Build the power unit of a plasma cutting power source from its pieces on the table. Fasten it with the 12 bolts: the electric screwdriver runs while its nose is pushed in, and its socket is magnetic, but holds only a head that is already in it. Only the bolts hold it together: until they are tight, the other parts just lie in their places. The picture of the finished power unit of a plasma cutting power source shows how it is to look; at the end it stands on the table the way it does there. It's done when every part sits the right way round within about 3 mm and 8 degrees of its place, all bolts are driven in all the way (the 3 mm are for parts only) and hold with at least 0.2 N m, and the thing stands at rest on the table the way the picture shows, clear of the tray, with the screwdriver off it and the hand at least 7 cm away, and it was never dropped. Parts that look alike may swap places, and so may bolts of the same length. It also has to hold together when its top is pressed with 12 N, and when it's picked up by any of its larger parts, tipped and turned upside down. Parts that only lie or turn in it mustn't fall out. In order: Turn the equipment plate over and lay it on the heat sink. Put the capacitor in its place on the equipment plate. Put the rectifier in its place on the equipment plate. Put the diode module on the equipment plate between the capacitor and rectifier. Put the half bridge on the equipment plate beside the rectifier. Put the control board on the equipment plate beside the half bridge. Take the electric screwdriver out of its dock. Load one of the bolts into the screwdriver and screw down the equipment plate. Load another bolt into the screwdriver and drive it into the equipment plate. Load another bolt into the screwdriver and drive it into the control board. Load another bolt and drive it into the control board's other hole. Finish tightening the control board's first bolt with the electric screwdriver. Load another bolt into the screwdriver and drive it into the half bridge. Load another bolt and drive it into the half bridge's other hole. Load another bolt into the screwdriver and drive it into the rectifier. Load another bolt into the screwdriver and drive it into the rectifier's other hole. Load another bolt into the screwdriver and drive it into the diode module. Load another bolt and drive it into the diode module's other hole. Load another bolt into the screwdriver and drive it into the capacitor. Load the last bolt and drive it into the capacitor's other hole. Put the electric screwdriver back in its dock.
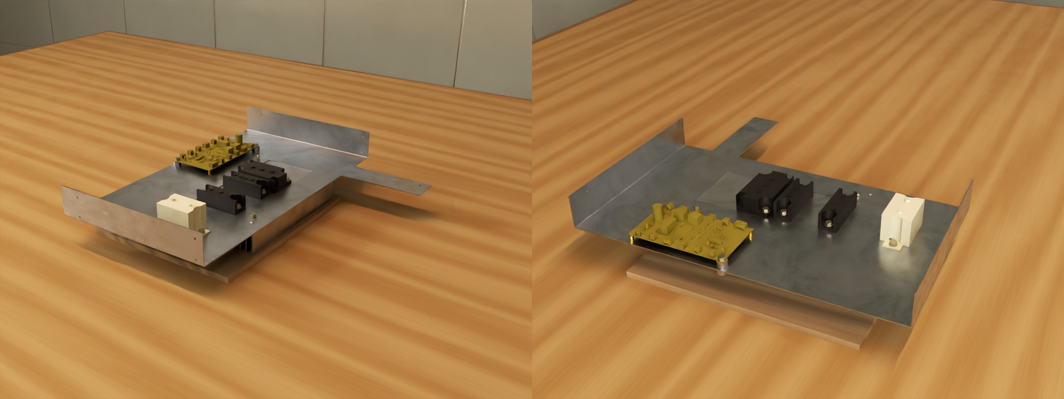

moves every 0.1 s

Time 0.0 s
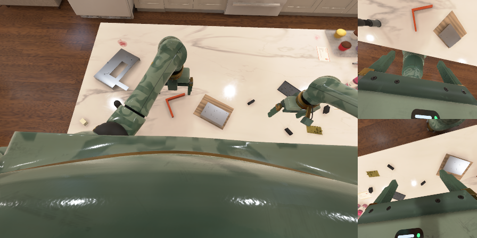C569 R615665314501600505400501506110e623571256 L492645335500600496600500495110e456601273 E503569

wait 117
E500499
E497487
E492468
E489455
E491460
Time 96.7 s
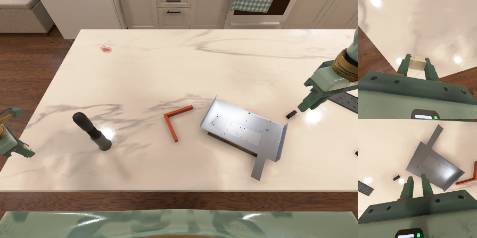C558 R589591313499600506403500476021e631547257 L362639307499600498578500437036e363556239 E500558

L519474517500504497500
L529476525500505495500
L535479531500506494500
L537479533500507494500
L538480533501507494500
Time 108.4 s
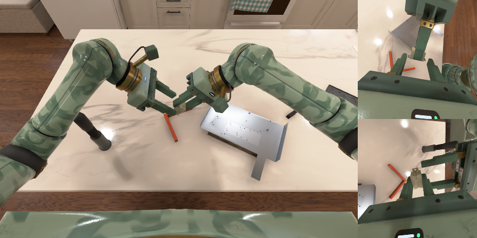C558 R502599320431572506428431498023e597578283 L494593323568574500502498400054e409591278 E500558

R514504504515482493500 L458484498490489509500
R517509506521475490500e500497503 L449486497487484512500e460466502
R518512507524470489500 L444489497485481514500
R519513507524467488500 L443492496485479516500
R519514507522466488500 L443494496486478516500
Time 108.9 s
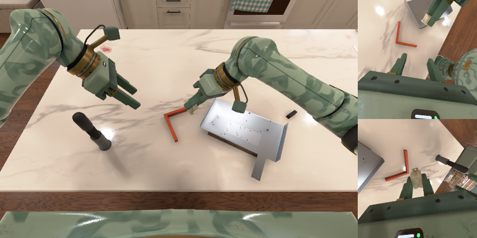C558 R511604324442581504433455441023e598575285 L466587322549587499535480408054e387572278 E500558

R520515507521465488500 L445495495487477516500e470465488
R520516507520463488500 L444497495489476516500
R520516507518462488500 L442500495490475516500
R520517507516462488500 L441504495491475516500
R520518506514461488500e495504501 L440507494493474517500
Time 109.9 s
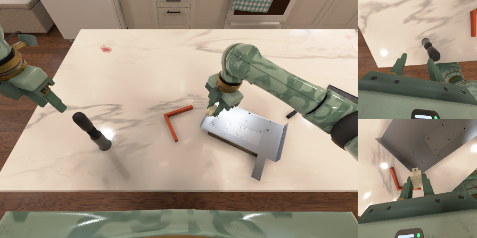C558 R531622335483598495559506420023e593576288 L410590317501600497596498472054e367548260 E500558

R517521507503466490500
R512521505502475493500
R507520503501485496500
R503517501501493498500
R501515499
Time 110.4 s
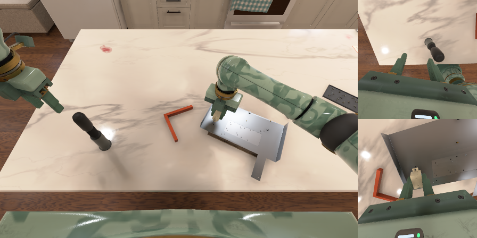C558 R536633337497600494587499450023e589580287 L409591317499600496597500475054e366548260 E500558

R500510499
R499506499
hold
hold
R500500500
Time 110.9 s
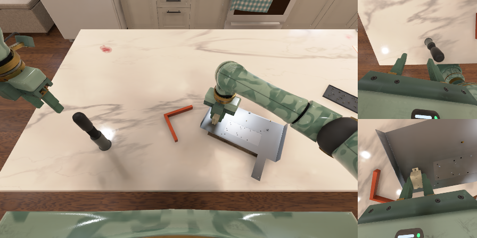C558 R536636337497600494587499450023e589581286 L409590317499600497597500474054e366548260 E500558

hold
hold
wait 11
R500501499
R500502499
R500503499500500501500
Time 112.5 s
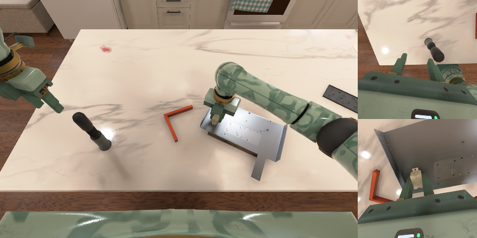C558 R536637336497600494587500450023e589582286 L409591317499600496597500474054e366548260 E500558

R500504499
R501504499
R500503499
hold
hold
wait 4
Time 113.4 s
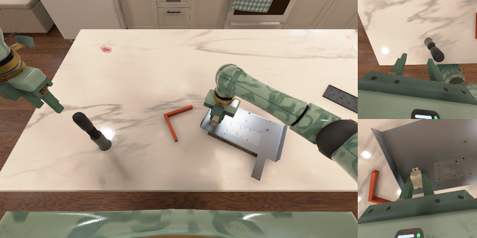C558 R536639336497600495587500450023e589582285 L409591317499600497597500474054e366548260 E500558

Re501497502
hold
hold
hold
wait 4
R500501499499499500514
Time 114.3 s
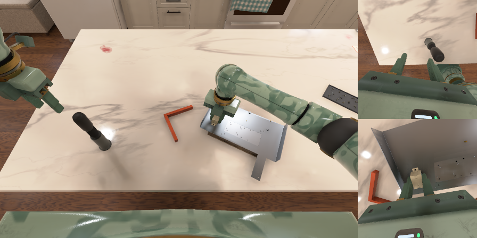C558 R536639336497600495587500450023e589582285 L409591317499600497597500474054e366548260 E500558

R500501499499499500509
R500501500500500500500
hold
hold
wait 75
R500497500
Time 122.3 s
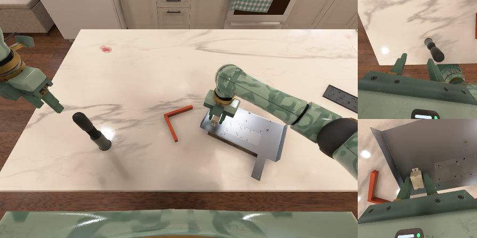C558 R536639336497600494587500451032e589582285 L409591317499600496597500474054e366548260 E500558

R500494500
R500488500
R501482499500501500503
R507479500501505501500
R515479502502511502505
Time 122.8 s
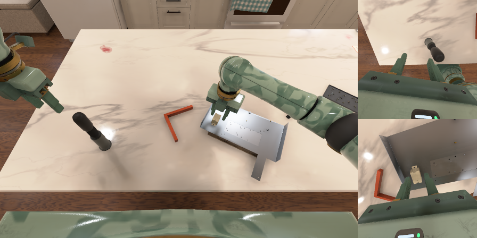C558 R538631337495600496584502446040e592578286 L409591317499600496597500474054e366548260 E500558

R527482504504519504500
R538487505506526506505
R544491505506530507500
R547493505506532508506
R547496505505533509500
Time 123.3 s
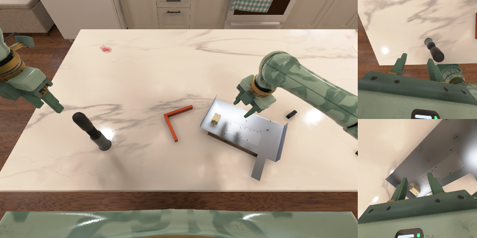C558 R561625339485598512544518412051e610574275 L409591317499600497597500474054e366548260 E500558

R547498505504532510505
R547498505504531511500
R548497504504532513505
R547499505503532514500
R547503506502531514500
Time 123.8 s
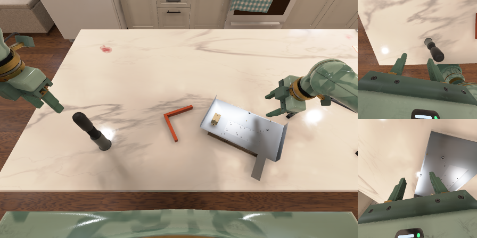C558 R588624341475592531481526405061e624568259 L409590317499600497597500474054e366548260 E500558

R549506506501531515500
R550508505501530517500
R549509505501529517500
R548510505500529517505
R543513504499526517500
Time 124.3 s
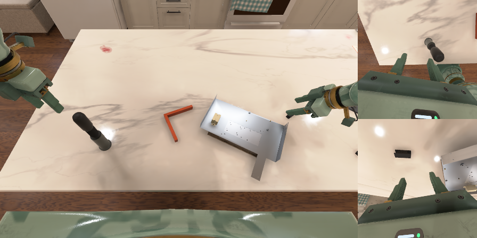C558 R615630342469583547427511432066e629565249 L409590317499600497597500474054e366548260 E500558

R536515503499521515500
R524517501500513509497
R512518501500507504500
R504515500500503502500
R501509500
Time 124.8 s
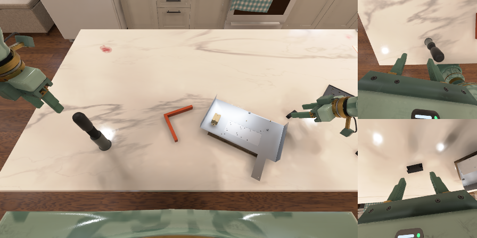C558 R624639343467578552415500447063e626571250 L409591317499600497597500474054e366548260 E500558

hold
R500501500
hold
hold
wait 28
R500501500
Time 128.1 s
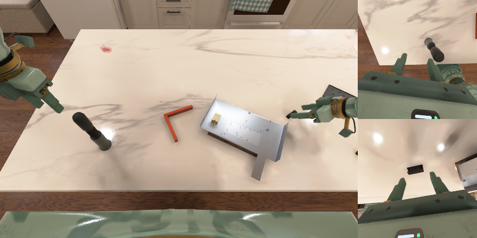C558 R624640343467579552415500447063e626571250 L409591317499600497597500474054e366548260 E500558

R500502501
R500505502
R500508503
R500511502
R500512501
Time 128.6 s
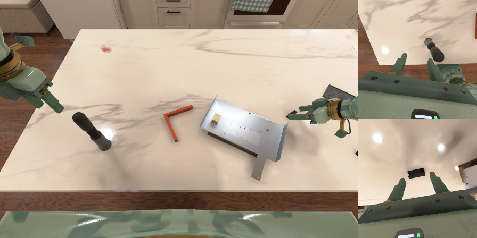C558 R624644344467579552416500446063e623574252 L409591317499600497597500474054e366548260 E500558

R501510500
R500508499
R500506499
hold
R500501500
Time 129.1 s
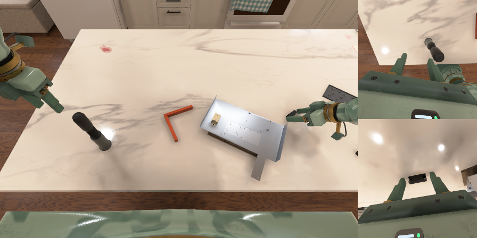C558 R624648344467579552415500447063e622576253 L409590317499600497597500474054e366548260 E500558

R500500500500501500460
R500500500500500500460
R500500500500500500460
R500500500500500500490
R500500499500500500490
R500500499500500500490
hold
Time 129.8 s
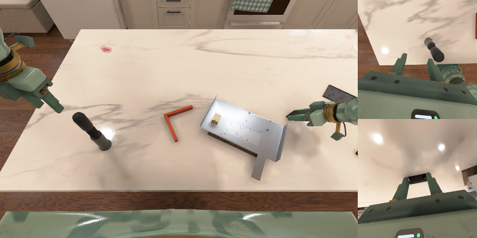C558 R624648344467578553415500447045e622576253 L409591317499600497597500474054e366548260 E500558

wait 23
R500499500
R500496500
R500490500
R499482500
R497477499499502502500
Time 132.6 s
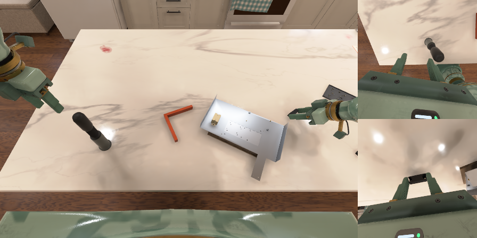C558 R624644344468579553415500447045e623574252 L409590317499600496597500474054e366548260 E500558

R491475498497508507500
R483476495494514513500
R474479491489522519500
R468484488486527524500
R465487487484530527500
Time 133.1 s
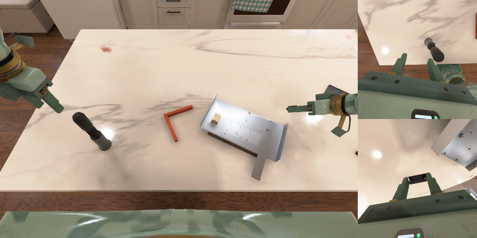C558 R613633340464577552407470479045e629566246 L409591317499600496597500474054e366548260 E500558

R465489486483530528500
R464490486481530528500
R464491487480529527500
R464492487479528527500
R465493487478528527500
